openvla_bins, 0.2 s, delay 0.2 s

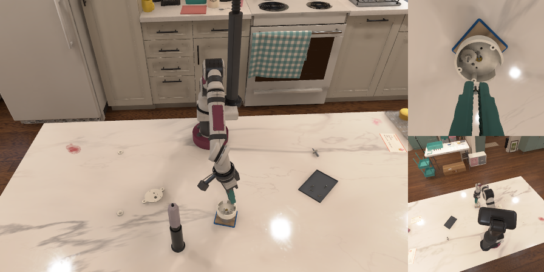R 97 219 1078, 21 69 69, -41 -58 70, 6. Camera 964, -2 -77 -64

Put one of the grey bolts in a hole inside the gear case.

128 131 131 128 128 128 1
